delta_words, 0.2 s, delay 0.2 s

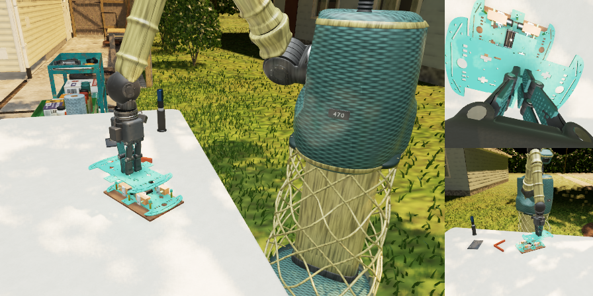R -253 446 877, 1 100 -1, 77 -1 -64, 7. Base. Camera 599, 1 40 92, 100 -3 0

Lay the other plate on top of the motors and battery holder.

R right 9 up 4 away 55 tipaway 1 close 7 B500500500
